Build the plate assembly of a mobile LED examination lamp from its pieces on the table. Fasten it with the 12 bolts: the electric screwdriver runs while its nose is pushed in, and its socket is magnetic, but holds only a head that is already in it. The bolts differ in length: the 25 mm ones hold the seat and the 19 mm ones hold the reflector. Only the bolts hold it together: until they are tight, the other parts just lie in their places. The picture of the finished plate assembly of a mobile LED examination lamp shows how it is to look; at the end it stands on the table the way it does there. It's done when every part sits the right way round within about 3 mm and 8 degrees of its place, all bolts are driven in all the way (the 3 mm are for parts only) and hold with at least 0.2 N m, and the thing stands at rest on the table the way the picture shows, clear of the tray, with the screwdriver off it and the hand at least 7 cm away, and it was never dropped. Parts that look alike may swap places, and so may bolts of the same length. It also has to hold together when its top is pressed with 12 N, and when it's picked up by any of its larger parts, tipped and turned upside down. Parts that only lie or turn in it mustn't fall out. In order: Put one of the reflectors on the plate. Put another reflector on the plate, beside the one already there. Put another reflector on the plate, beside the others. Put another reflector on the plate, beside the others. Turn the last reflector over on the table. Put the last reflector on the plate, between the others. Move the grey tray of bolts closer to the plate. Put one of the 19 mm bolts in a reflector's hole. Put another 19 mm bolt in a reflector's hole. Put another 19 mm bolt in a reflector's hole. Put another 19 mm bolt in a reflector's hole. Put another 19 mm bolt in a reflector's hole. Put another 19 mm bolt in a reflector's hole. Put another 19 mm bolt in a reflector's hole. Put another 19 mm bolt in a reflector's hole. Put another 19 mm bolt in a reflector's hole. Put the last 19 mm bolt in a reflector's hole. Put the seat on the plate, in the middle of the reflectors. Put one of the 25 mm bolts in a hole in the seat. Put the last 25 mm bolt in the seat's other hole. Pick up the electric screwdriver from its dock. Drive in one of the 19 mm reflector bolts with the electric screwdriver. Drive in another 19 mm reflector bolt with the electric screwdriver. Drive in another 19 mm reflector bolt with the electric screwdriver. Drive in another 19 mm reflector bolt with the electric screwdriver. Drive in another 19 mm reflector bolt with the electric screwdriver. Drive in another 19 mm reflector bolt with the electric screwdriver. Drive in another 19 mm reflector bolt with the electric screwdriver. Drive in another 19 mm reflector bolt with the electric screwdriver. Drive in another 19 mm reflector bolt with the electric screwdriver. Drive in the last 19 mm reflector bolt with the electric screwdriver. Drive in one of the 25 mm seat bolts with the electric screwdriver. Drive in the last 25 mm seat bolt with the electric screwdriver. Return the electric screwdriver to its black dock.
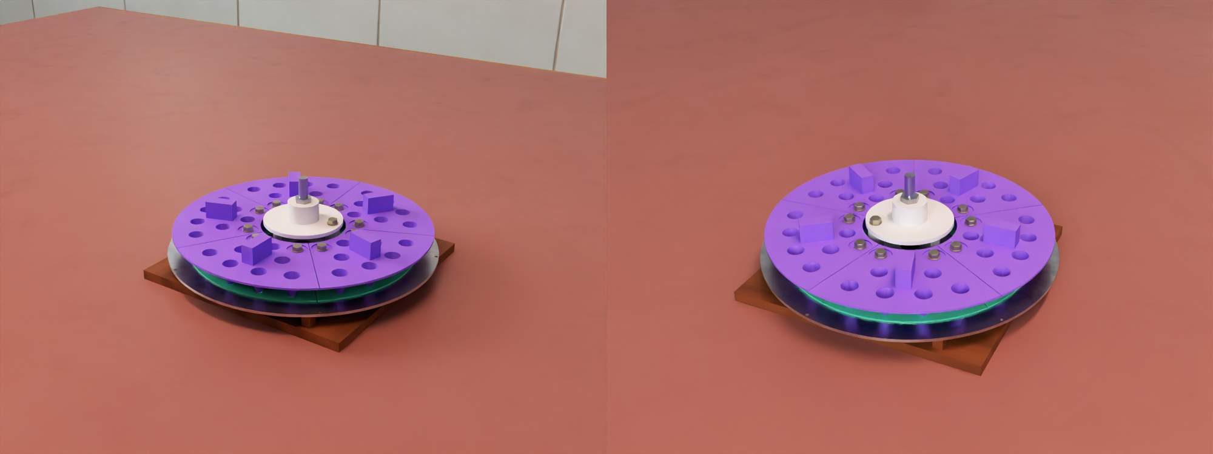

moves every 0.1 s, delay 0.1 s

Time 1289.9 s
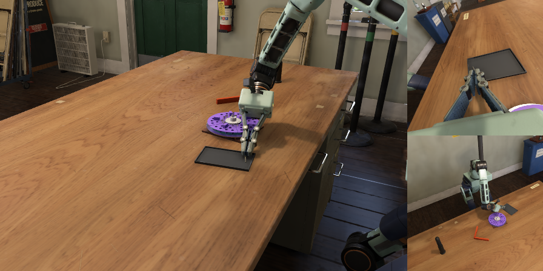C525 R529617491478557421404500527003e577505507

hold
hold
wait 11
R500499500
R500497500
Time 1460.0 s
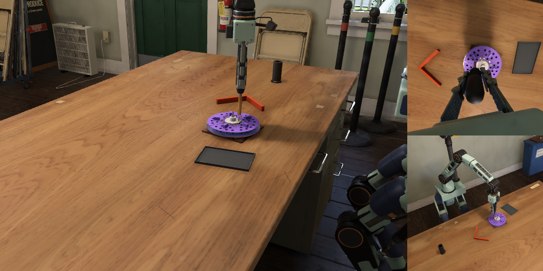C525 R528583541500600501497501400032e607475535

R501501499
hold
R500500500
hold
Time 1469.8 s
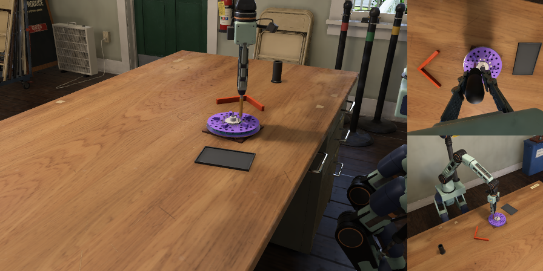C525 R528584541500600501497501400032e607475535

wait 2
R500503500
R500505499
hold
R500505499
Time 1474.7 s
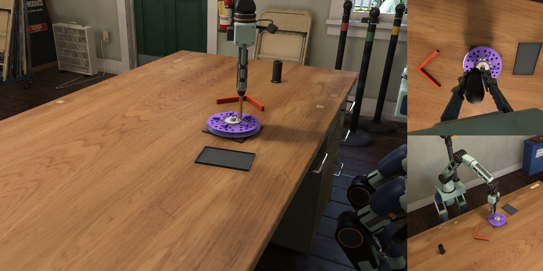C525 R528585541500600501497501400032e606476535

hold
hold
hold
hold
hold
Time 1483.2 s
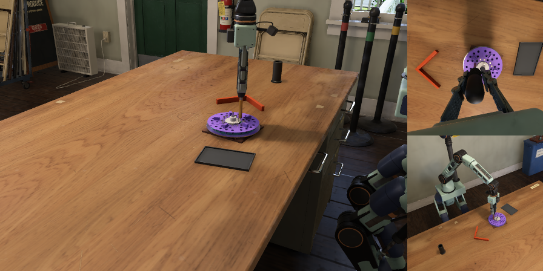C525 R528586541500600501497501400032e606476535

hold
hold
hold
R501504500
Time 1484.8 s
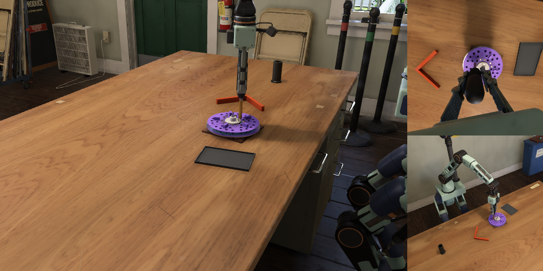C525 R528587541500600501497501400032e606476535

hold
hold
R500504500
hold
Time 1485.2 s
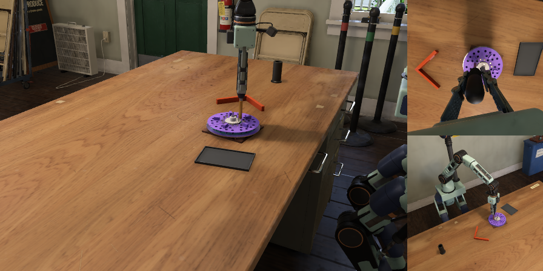C525 R528587541500600501497501400032e606476535

hold
hold
R500504500
hold
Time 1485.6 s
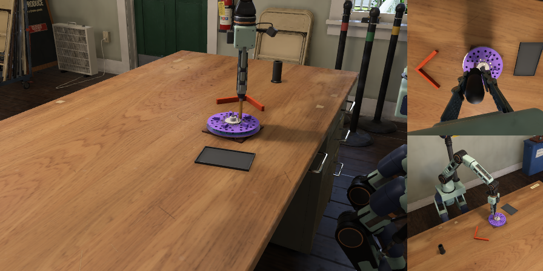C525 R528587541500600501498501400032e606477535

R500504500500501500500
hold
hold
hold
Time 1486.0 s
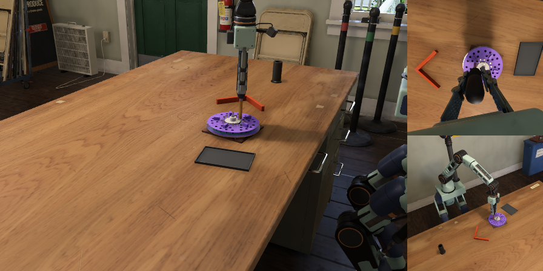C525 R528587541500600501497501400032e606476535

hold
hold
hold
R500501500
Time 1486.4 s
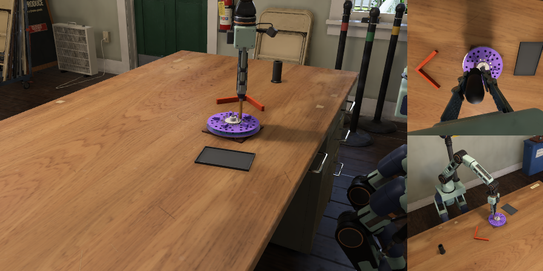C525 R528587541500600501497501400032e606476535

R500499500
R500499500
hold
hold
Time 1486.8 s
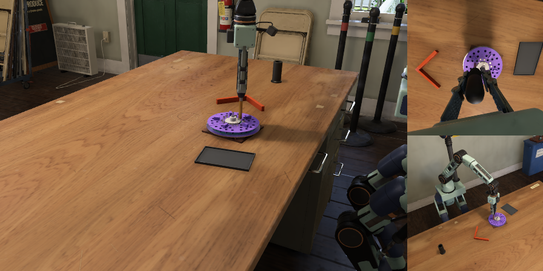C525 R528587541500600501497501400032e606476535

hold
hold
hold
hold
hold
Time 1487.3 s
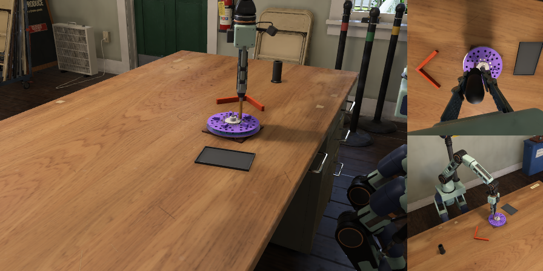C525 R528587541500600501497501400032e606476535

hold
hold
hold
hold
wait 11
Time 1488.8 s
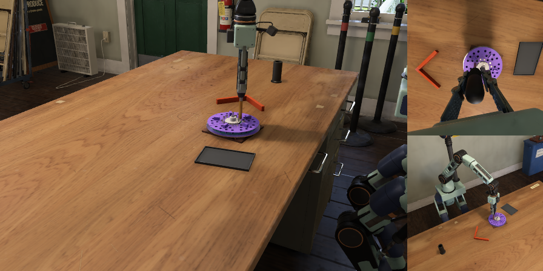C525 R528587541500600501497501400032e606476535

hold
hold
hold
hold
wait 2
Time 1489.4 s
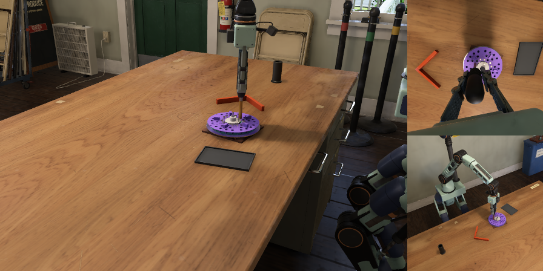C525 R528587541500600501497501400032e606476535

hold
hold
hold
hold
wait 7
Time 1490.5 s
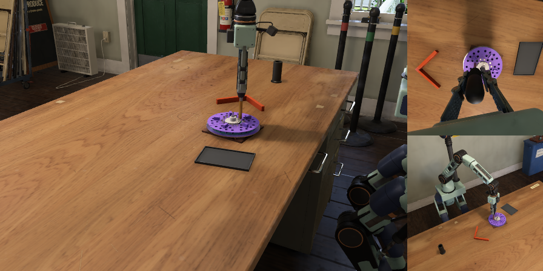C525 R528587541500600501497501400032e606476535

hold
hold
hold
hold
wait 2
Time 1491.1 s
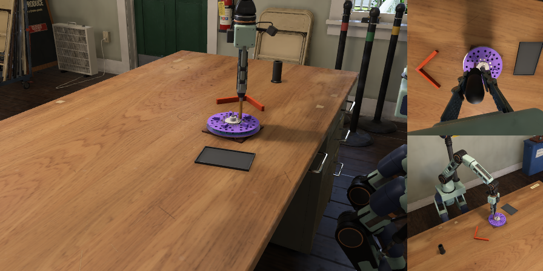C525 R528587541500600501497501400032e606476535

hold
hold
hold
hold
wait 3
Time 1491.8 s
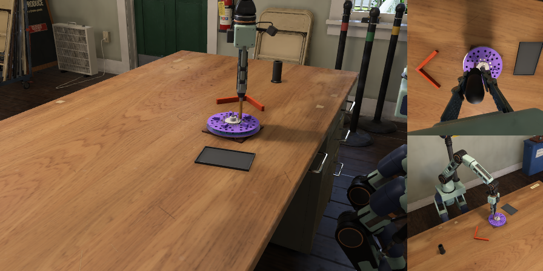C525 R528587541500600501497501400032e606476535

hold
hold
hold
hold
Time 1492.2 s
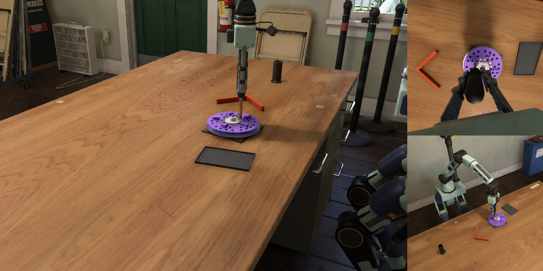C525 R528587541500600501497501400032e606476535

hold
hold
hold
hold
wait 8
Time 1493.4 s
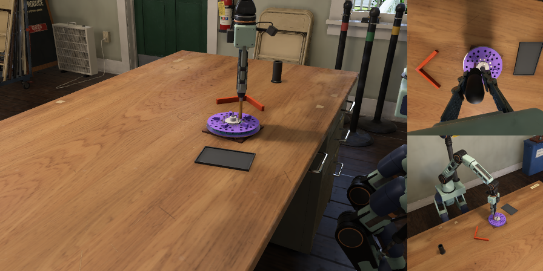C525 R528587541500600501497501400032e606476535

hold
hold
hold
hold
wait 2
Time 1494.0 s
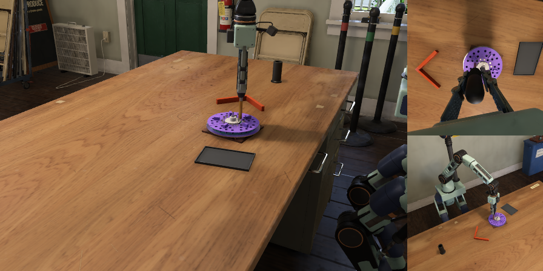C525 R528587541500600501497501400032e606476535

hold
hold
hold
hold
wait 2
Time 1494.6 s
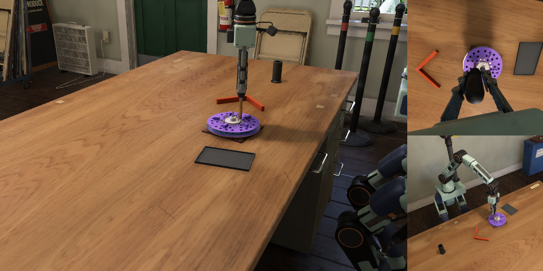C525 R528587541500600501497501400032e606476535

hold
hold
hold
hold
hold
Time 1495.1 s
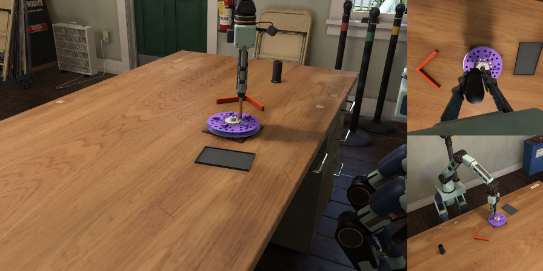C525 R528587541500600501497501400032e606476535

hold
hold
hold
hold
hold
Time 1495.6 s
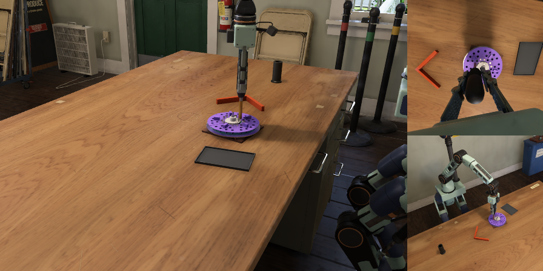C525 R528587541500600501497501400032e606476535

hold
hold
hold
hold
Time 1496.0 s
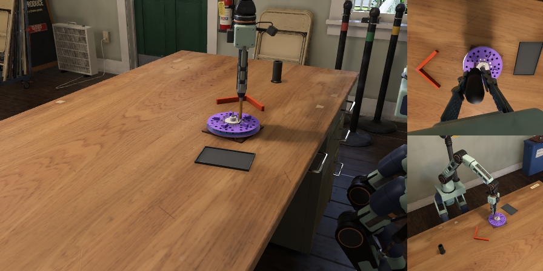C525 R528587541500600501497501400032e606476535

hold
hold
hold
hold
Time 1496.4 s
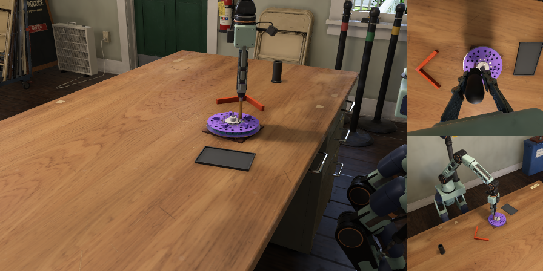C525 R528587541500600501497501400032e606476535

hold
hold
hold
hold
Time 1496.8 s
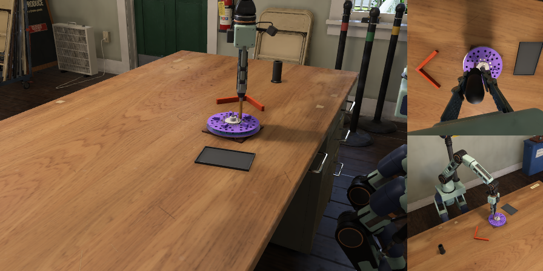C525 R528587541500600501497501400032e606476535

hold
hold
hold
hold
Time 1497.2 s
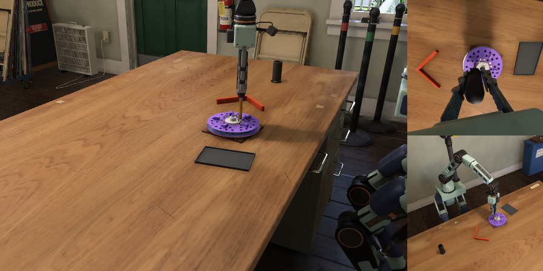C525 R528587541500600501497501400032e606476535

hold
hold
hold
hold
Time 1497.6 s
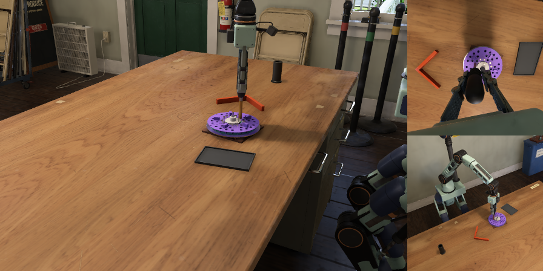C525 R528587541500600501497501400032e606476535

hold
hold
hold
hold
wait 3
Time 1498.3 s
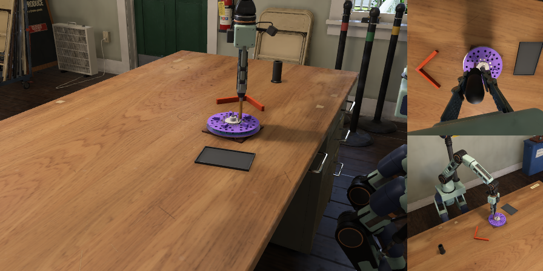C525 R528587541500600501497501400032e606476535

hold
hold
hold
hold
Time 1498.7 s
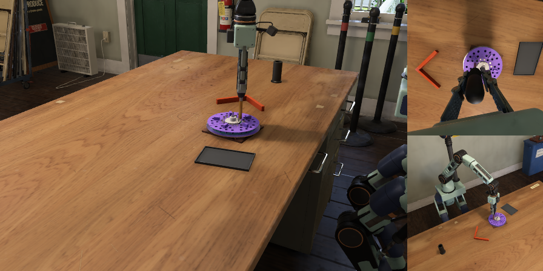C525 R528587541500600501497501400032e606476535

hold
hold
hold
hold
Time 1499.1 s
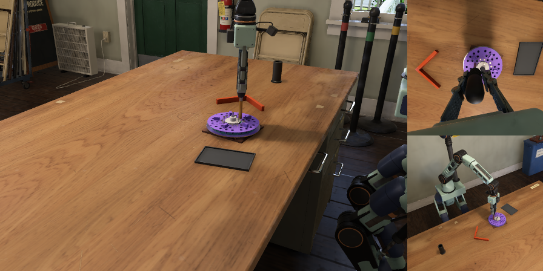C525 R528587541500600501497501400032e606476535

hold
hold
hold
hold
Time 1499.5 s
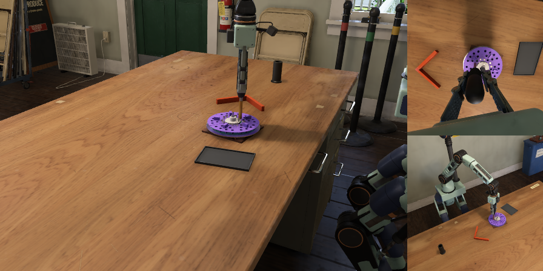C525 R528587541500600501497501400032e606476535

hold
hold
hold
hold
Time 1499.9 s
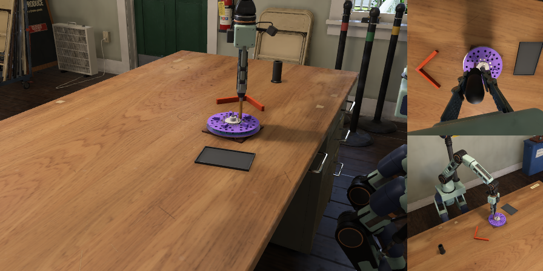C525 R528587541500600501497501400032e606476535

hold
hold
hold
hold
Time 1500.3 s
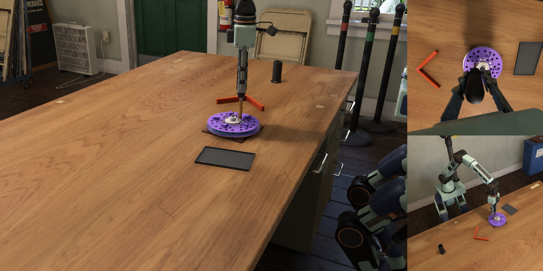C525 R528587541500600501497501400032e606476535

R500501502498500500500
R500501506494500500500
R499502512489500499500
R499503516485500499500
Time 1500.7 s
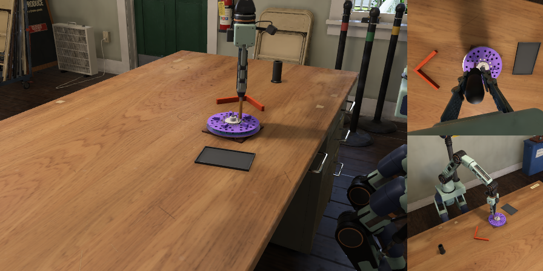C525 R528587544501600491497491400032e605477541

R500505518483500499500
R500506517483500499500
R500507516485500499500
R501507513488500499500
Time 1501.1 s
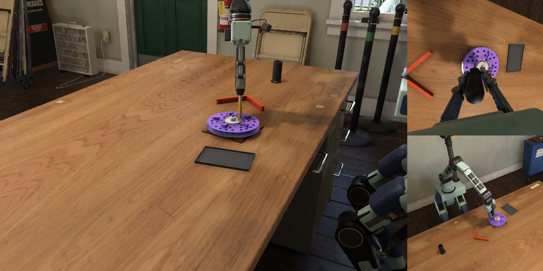C525 R528588551502594465497465406032e603484557

R501505509492500500500
hold
R500500501
R500497500
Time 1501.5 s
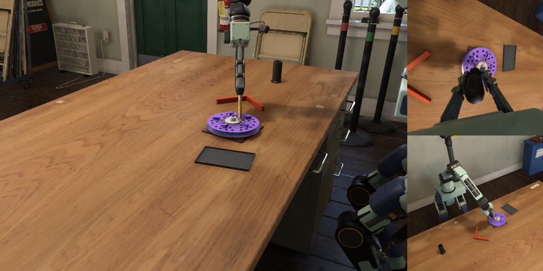C525 R528589553502591458497458409032e602486562

R500492498504500499500
R501485492509500500500
R499482486515500501500
R495487486517500501500
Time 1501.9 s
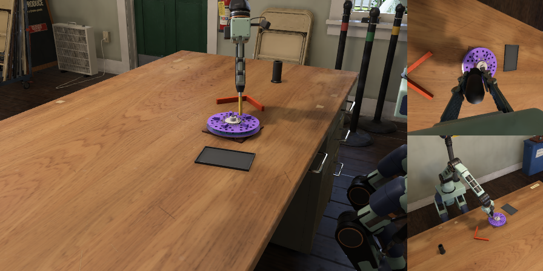C525 R528584550501595470496470405032e605481554

R490492487517500500500
R488496489517500500500
R489498490515500501500
R494500491511500501500
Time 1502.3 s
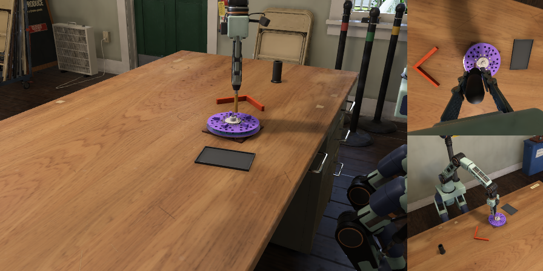C525 R523582545501600496497496400032e604479540

R497500494507500501500
hold
R500499500
hold
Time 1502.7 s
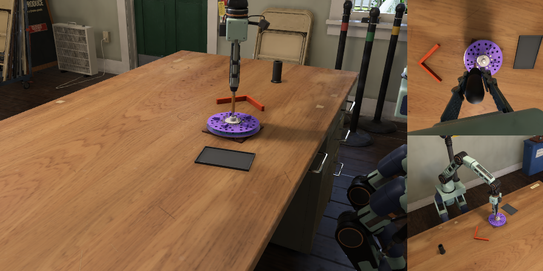C525 R523583544500600501497501400032e604479537

hold
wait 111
R501499500
R502499499
R503500498
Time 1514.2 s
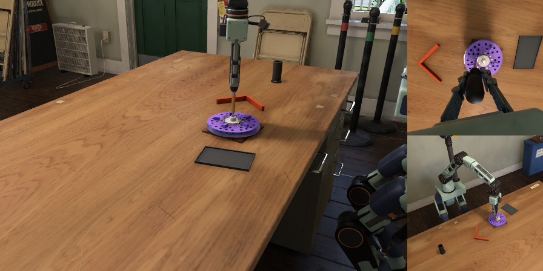C525 R523583544500600500497500400032e604478537

R505500498
R505500498
R504499499
R502500499
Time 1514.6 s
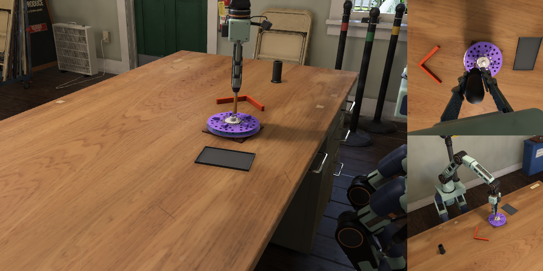C525 R525583543500600500497500400032e605477537

R501500500
R501501500
R500501500
R500500500
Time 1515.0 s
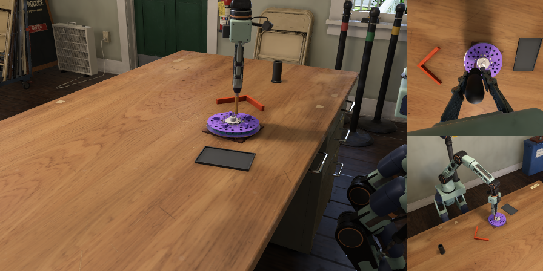C525 R525584543500600500497500400032e605477537

R500500499
hold
hold
R500500500
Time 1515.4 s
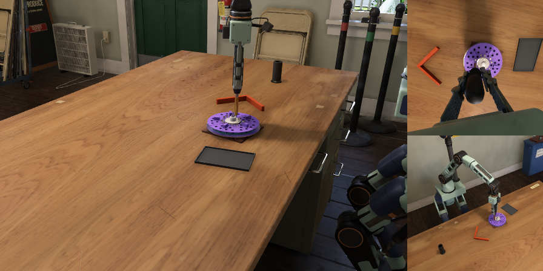C525 R525584543500600500497500400032e605477537

hold
R500500500
R500500500
R500501500
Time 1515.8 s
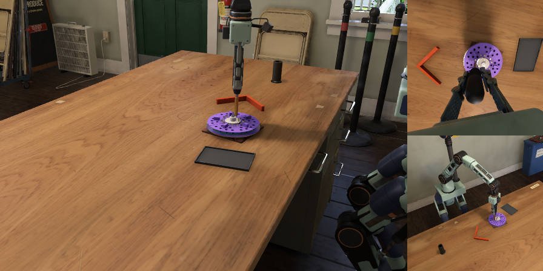C525 R525584543500600500497500400032e605477537

R500502500
hold
hold
hold
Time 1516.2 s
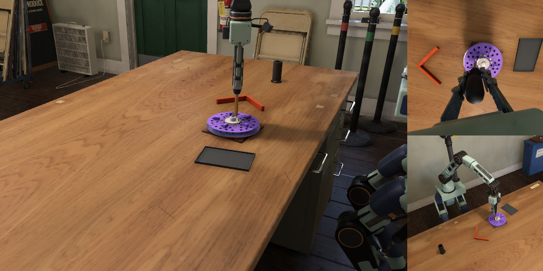C525 R525584543500600500497500400032e605478537

hold
hold
hold
hold
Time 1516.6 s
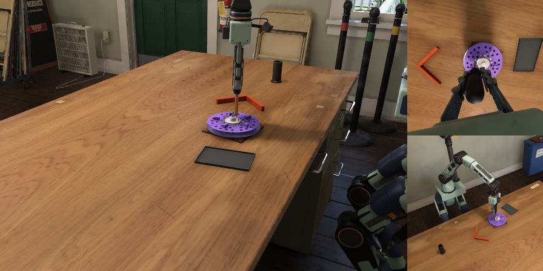C525 R525584543500600500497500400032e605478537

hold
hold
hold
hold
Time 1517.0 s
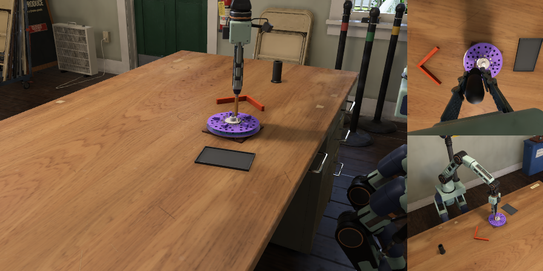C525 R525584543500600500497500400032e605478537

hold
hold
hold
hold
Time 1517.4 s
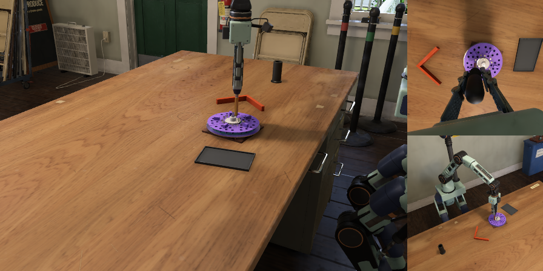C525 R525584543500600500497500400032e605478537

hold
hold
hold
hold
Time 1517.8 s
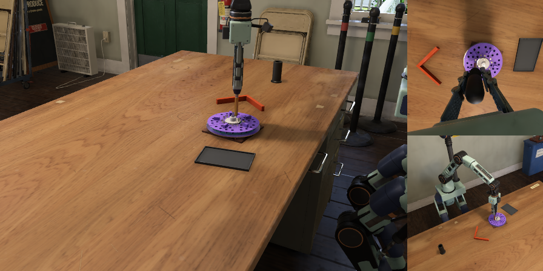C525 R525584543500600500497500400032e605478537

hold
hold
hold
hold
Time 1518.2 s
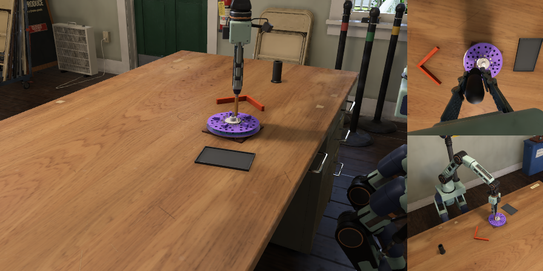C525 R525584543500600500497500400032e605478537

hold
hold
hold
hold
